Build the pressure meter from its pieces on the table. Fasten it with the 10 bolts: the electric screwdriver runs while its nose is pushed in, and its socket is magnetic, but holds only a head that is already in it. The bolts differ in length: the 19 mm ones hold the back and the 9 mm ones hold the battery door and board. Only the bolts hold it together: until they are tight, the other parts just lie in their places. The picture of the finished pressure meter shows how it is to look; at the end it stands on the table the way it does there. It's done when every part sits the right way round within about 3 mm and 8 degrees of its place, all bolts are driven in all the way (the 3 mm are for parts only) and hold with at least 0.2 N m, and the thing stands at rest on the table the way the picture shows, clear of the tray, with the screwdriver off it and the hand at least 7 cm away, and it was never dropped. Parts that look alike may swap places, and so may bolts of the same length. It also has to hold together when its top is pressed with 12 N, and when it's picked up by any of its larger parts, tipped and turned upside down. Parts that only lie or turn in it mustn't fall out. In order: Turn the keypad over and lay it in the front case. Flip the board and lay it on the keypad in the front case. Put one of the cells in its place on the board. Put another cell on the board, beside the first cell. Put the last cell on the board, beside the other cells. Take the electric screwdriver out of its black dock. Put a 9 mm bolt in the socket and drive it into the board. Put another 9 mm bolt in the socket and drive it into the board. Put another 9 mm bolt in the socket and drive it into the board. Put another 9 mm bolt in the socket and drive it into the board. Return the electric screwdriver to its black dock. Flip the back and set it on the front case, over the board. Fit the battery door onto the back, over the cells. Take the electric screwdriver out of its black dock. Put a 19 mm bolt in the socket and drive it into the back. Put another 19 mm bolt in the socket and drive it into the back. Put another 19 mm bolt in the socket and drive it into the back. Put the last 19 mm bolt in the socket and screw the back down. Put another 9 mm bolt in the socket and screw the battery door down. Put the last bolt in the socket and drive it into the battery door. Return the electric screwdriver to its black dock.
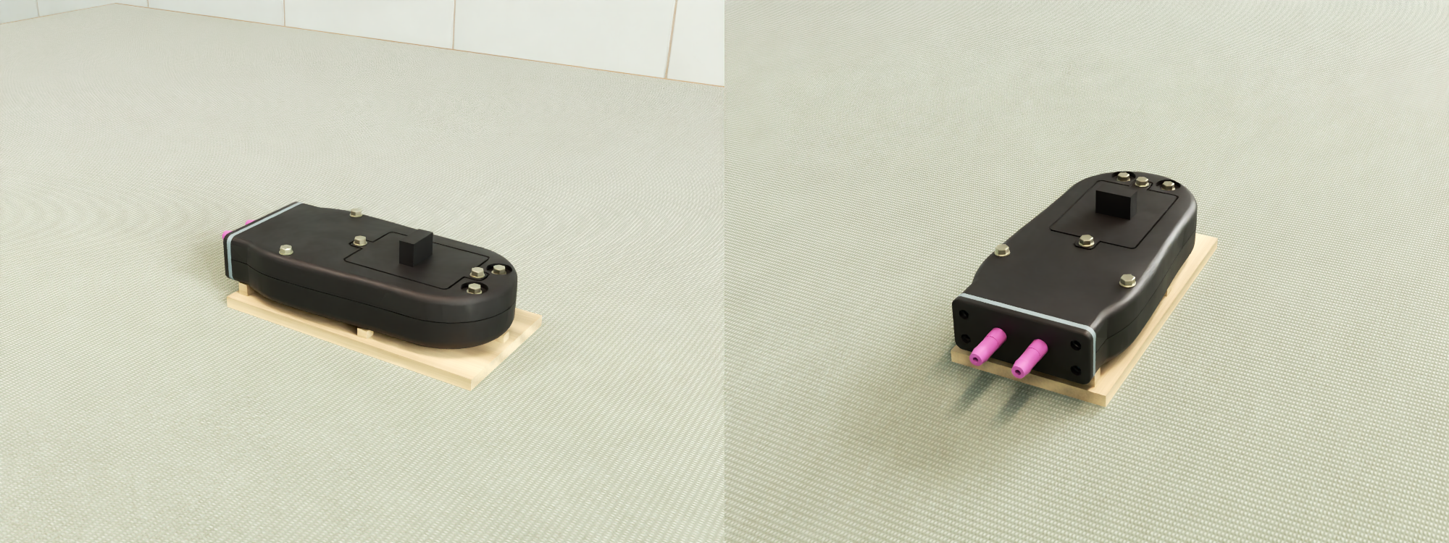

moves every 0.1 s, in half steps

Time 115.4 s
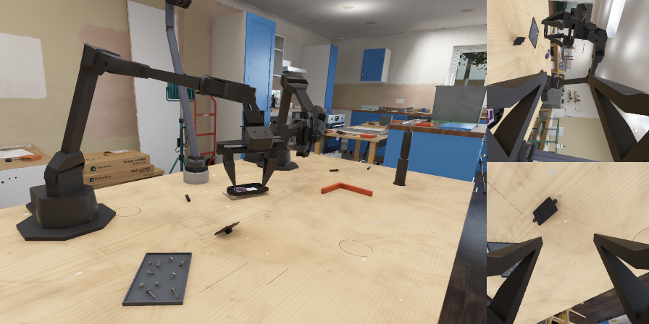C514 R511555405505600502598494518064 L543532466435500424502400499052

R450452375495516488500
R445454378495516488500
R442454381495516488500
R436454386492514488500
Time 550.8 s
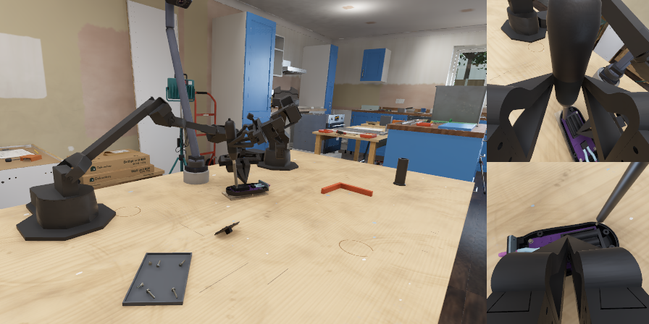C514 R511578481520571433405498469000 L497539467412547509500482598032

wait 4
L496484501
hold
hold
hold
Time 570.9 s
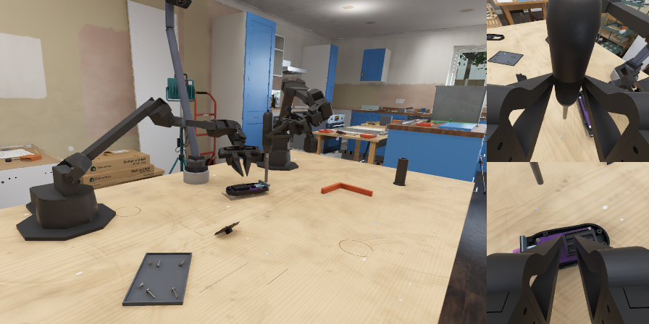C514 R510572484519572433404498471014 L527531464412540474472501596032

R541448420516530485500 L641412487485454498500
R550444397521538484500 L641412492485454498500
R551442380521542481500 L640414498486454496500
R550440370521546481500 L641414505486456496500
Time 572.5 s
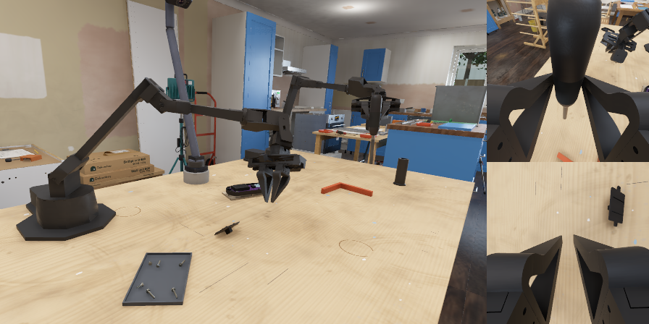C514 R524566410485588454422518560014 L611515473467539414407504537032

R473440368509550474500 L617440577490456495500
R469440369507550472500 L614440583490456495500
R462440370506552473500 L613440587490456495500
R458442372506552473500 L610440593490458495500
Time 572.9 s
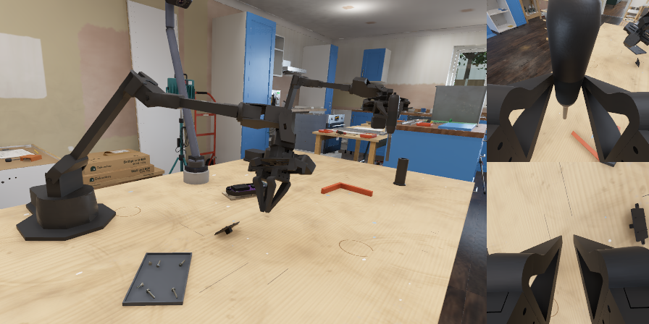C514 R519563388481591464446521581014 L633514484489539409401503513032

R451444373506552473500 L605440597490458495500
R445446375506554473500 L600440603490456495500
R438450376504556475500 L596438607492456494500
R430454377503556476500 L593438613492456494500
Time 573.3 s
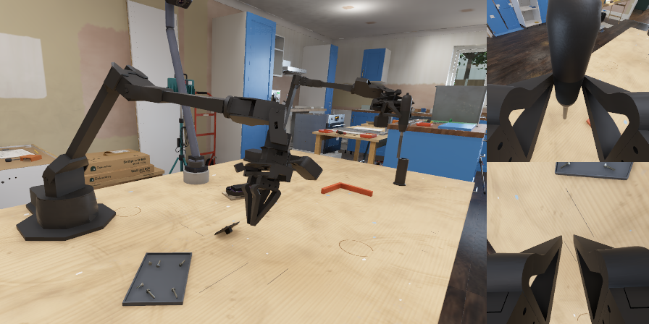C514 R512562372480594472469521593014 L648514496506539408400501493032

R425460377503556476500 L588438617492456494500
R419462379503558476500 L584440621492456494500
R414464383501558477500 L577442622491458492500
R409464386501560477500 L568442619492460491500
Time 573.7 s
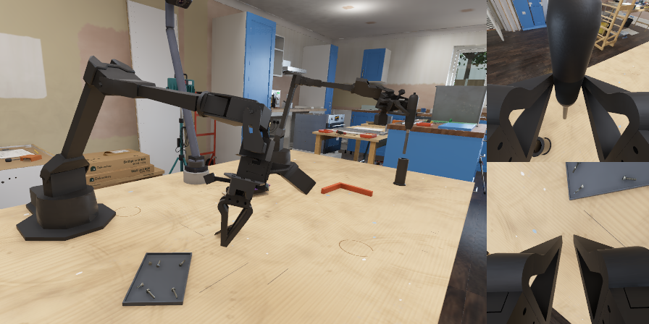C514 R499562351480596482504519598014 L666513515528538412405499469032

R406464391500560479500 L555446606492464491500
R402462397500560479500 L539450589492470491500
R399462402497560479500 L525454567492478491500
R396462408497560479500 L509458543493486490500
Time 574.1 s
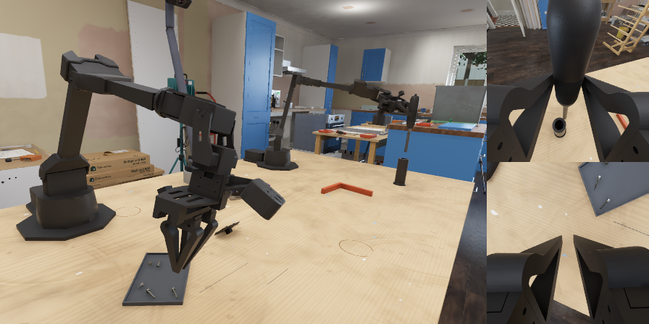C514 R484563335482598491536515592014 L675514529542538418411498454032

R393462413497560479500 L499456525
R390462419497560479500 L492454512
R387462421495562480500
R385462426495562480500
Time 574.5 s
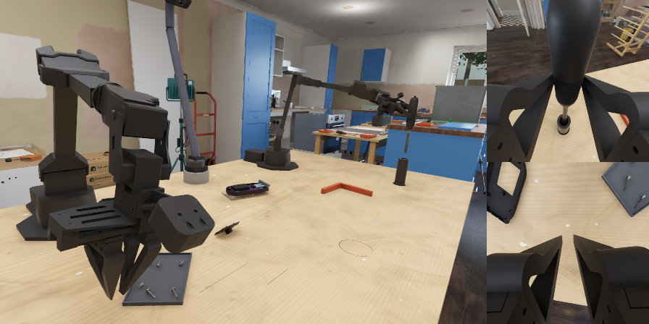C514 R468564323488599498565510576014 L676516532544538419413498452032

R382462431494562481500 L488446505
R377462438494562481500
R376462445492562483500
R372462450492562483500
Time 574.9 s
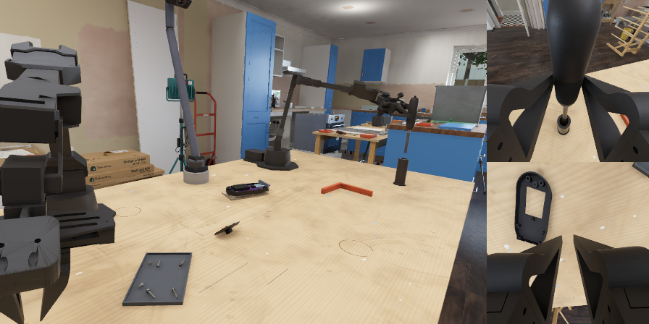C514 R449564313494600502586504550014 L676516532544538419413498451032

R379466458491558484500
R393472464491552484500
R414488475492542488500
R437510484496532493500
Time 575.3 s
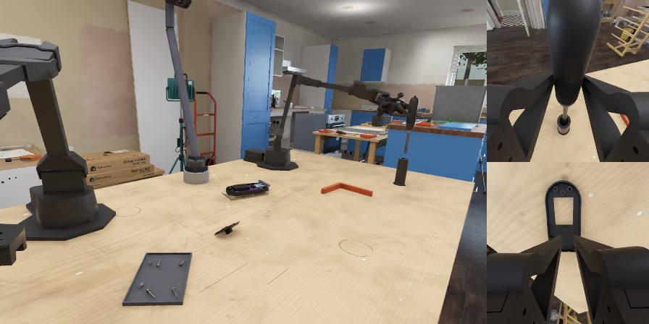C514 R432565308501600503597498523014 L676516532544538419413498451032

R461520489497520494500
R479520495497512497500
R492512497
R499498496496502498500
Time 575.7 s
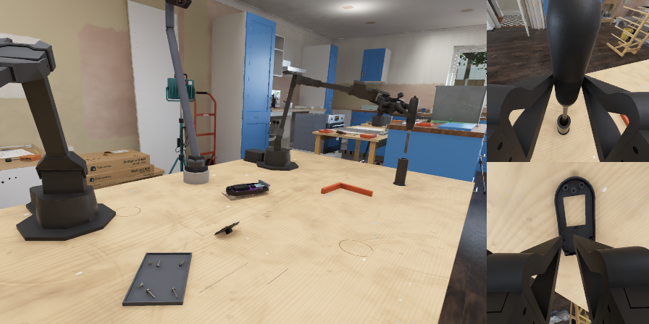C514 R427569307503600502599497515014 L676516532544538419413498451032

R502484493
hold
R502482493496500498500
R502482493
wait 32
L491454502495498491500
L497474503496498496500
L500490503497498497500
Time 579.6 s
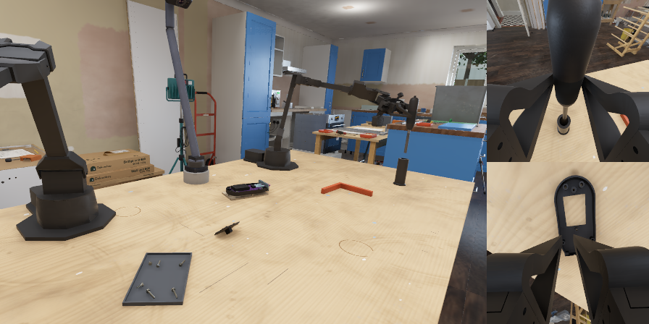C514 R427569306503600502599497515014 L676516532545537419413498451032

L503502503
L503512503499498499500
L504520504
L504526504500498500500
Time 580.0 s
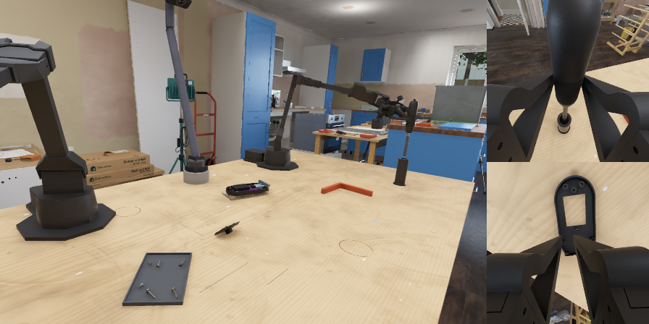C514 R427569306503600502599497515014 L677520532544538419413498451032

L504528504
L503534503
L503540503
L503548503497498500500
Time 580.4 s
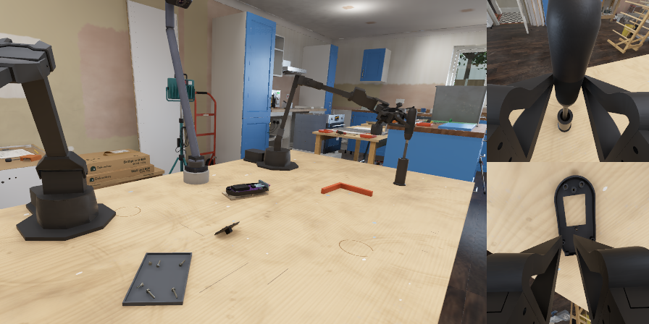C514 R427569306503600502599497515014 L677526532544539419413499452032

L503554503
L501558504497496500500
L503558506
L503554506497496500500
